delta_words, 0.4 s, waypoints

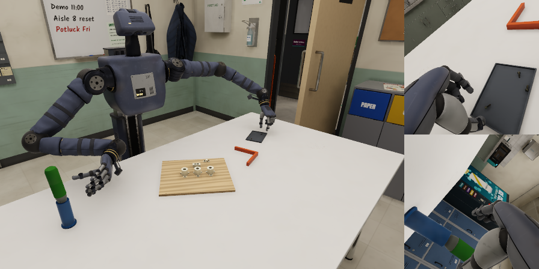R -413 499 701, -68 8 -73, 73 4 -68, 96, tips 15 -12 123, 21 105 124, 4 106 126, -12 107 122, -29 104 102. L 379 575 1396, -13 98 -13, -38 7 92, 29, tips 15 -16 124, 15 -77 125, 6 -44 74, -10 -40 66, -21 -39 60. Camera 624, 0 41 91, 100 0 0

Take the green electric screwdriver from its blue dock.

R left 85 near 92t500500500i500500500m500500500r500499500l500500500 L open 1t500500500m500500500r500500500l500500500
